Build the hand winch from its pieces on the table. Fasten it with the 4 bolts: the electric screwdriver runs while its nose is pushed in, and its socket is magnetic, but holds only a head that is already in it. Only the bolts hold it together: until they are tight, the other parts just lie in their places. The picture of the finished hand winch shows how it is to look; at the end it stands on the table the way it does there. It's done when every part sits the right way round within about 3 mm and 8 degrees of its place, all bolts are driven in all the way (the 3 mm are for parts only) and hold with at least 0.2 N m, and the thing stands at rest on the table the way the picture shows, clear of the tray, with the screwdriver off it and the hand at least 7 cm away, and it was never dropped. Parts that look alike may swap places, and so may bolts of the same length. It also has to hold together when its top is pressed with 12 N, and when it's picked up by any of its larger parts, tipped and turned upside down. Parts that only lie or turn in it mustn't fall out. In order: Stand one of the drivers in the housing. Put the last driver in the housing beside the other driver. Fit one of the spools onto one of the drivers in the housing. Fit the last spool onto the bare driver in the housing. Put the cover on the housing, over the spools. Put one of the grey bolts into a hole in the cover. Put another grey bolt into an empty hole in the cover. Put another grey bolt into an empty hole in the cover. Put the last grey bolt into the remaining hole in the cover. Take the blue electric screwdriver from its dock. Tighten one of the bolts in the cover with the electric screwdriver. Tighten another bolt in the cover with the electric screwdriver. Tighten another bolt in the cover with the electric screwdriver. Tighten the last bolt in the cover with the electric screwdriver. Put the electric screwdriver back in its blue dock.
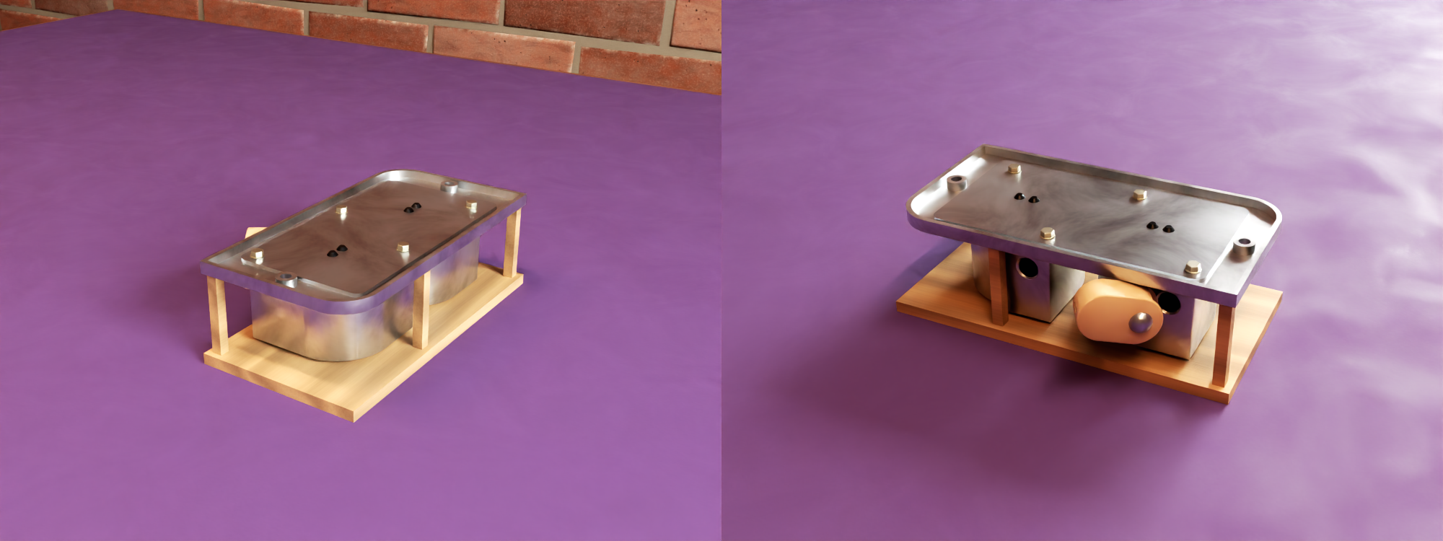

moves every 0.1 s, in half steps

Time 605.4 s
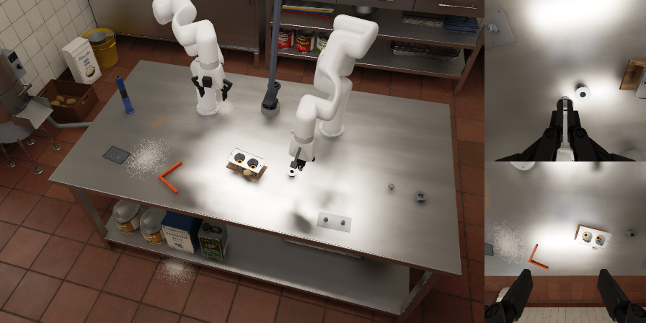C549 R460757563499600500596500470089e420707660 L547809512501600500412501547005e598703596

L410494539500528500500
L404496545503528501500
L406498544500526500500
L405504547500526500500
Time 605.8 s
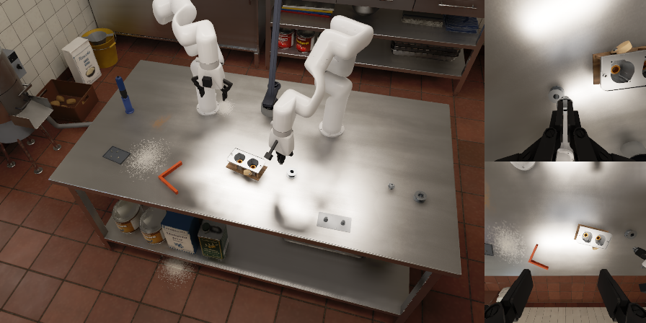C549 R460757563499600500596500470089e420707660 L526808522501600501424500565005e594704594

L406508544500526500500
L405514542501528502500
L410522539501526502500
L426526531498522501500
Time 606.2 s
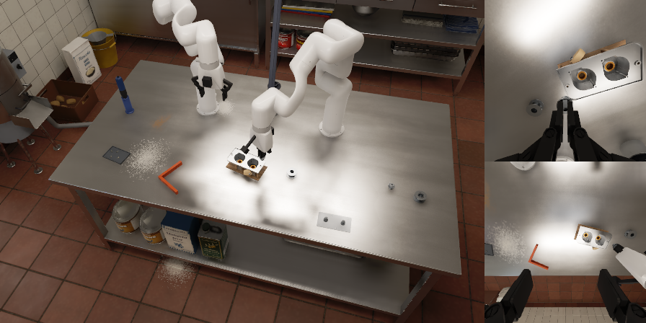C549 R460757563499600500596500470089e420707660 L507812531501600501437500578005e586705589

L443530525500518500500
L455532521500514500500
L472530512499508503500
L486526507499504503500
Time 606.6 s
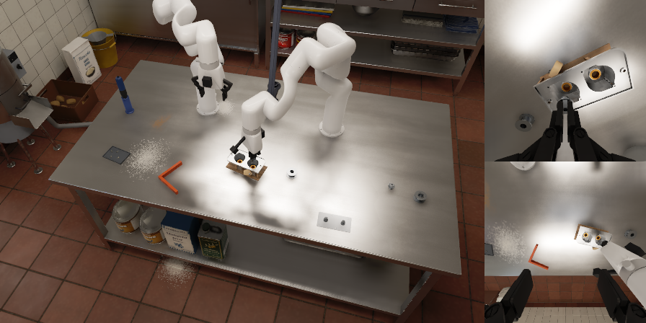C549 R460757563499600500596500470089e420707660 L498819534501600500445500583005e579707585

L496518502500502500500
hold
L500502500
hold
hold
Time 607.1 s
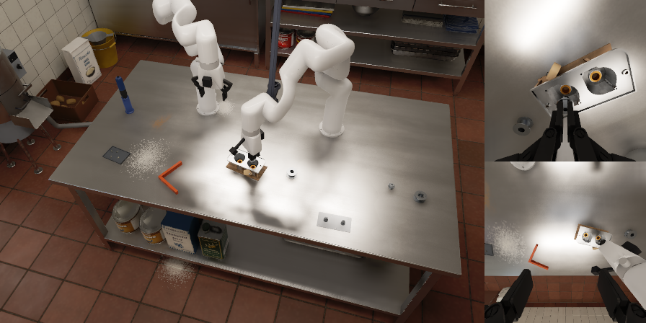C549 R460757563499600500596500470089e420707660 L498821535501600501445500584005e577708584

hold
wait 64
L500502500498500501500
L499508503496502500500
L498514505494502496500
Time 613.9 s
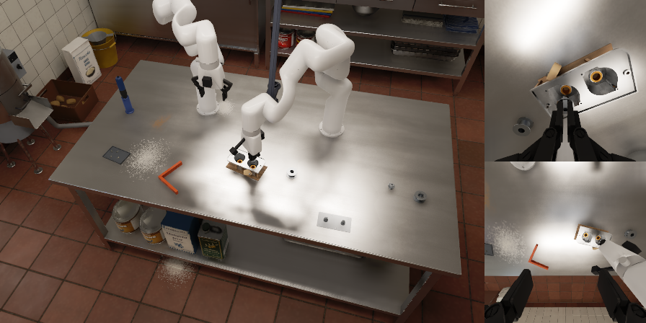C549 R460757563499600500596500470089e420707660 L498821535501600499446501584005e577708584

L499518507491502496500
L500520504490500494500
L500524504490500494500
L500524504490502494500
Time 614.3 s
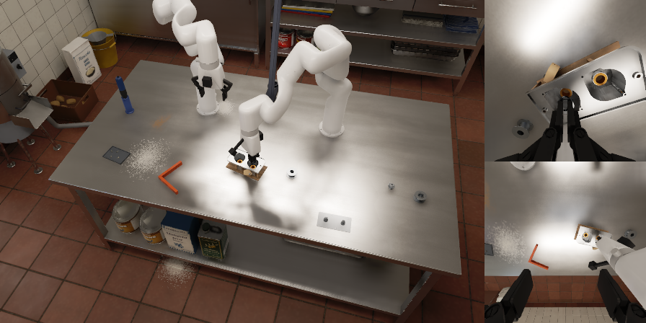C549 R460757563499600500596500470089e420707660 L498826536505600493446509584005e575709584

L499520503491500496500
L498514501
L500510500497500499500
L502506499
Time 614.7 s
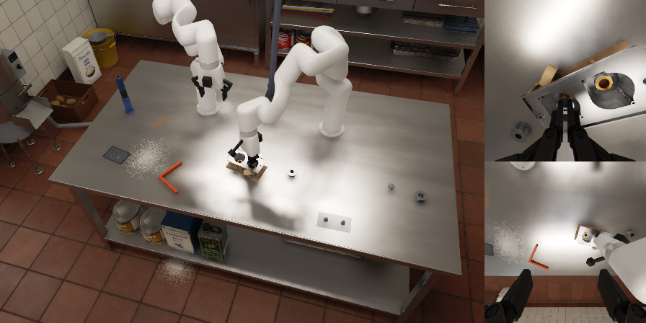C549 R460757563499600500596500470089e420707660 L498829536507599488446514583005e573710583

hold
hold
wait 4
L499502498
L499504498
